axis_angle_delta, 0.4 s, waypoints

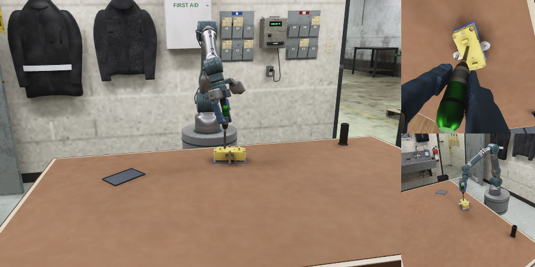R 447 247 191, 11 30 -95, -93 36 1, 29. Base. Camera 1818 651 550, -89 -35 -28, -36 93 -2

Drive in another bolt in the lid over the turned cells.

position: 0.0 0.0 -0.3; rotation: -0.19 -0.98 0.00 0.2; gripper: 0.0
